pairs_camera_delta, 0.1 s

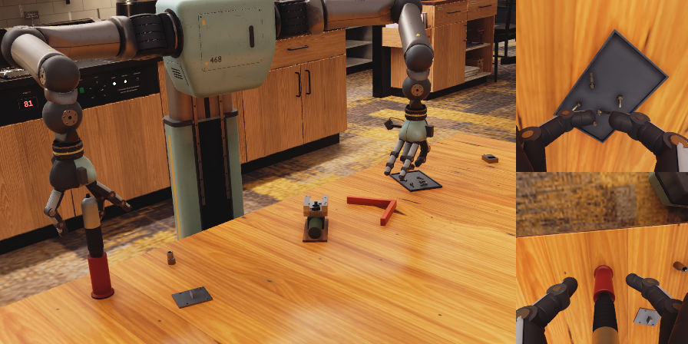R -373 107 1378, 6 94 32, 76 -25 60, 56, tips 0 -38 145, 23 103 129, 0 36 147, -23 102 129. L 447 -12 1878, 6 94 34, 71 -28 65, 13, tips 0 16 129, 23 -102 129, 0 -14 131, -23 -101 131. Base. Camera 660, -6 -95 -32

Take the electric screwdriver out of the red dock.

R: position x=+0 y=+0 z=+0 grip=-1 thumb thumb_x=+0 thumb_y=+0 thumb_z=+0 index index_x=+0 index_y=+0 index_z=+0 middle middle_x=+0 middle_y=+0 middle_z=-1 ring ring_x=+0 ring_y=+1 ring_z=-1 | L: position x=+20 y=+6 z=+20 rotation rx=-1.3 ry=-7.3 rz=-3.2 grip=-1 thumb thumb_x=+0 thumb_y=+0 thumb_z=+0 index index_x=+0 index_y=+1 index_z=+1 middle middle_x=+0 middle_y=+0 middle_z=+0 ring ring_x=+0 ring_y=-2 ring_z=-2 | base forward=+0 left=+0 turn_left=+0.0
